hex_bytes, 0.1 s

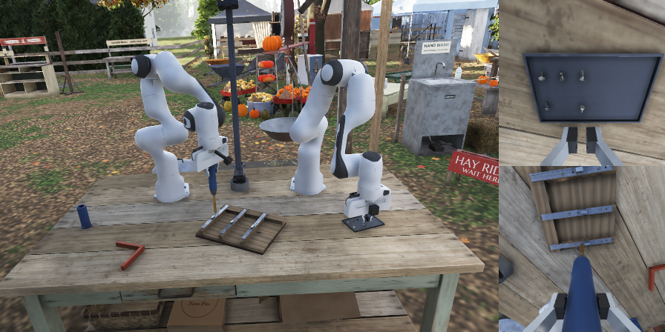R -186 545 1291, -1 100 -1, -57 -1 -82, 32. L 446 755 1205, 0 100 0, 95 0 31, 9. Camera 798, -2 38 93, 100 5 0

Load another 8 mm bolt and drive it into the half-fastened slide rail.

7ED808813800800800FFF800800834800800800E12
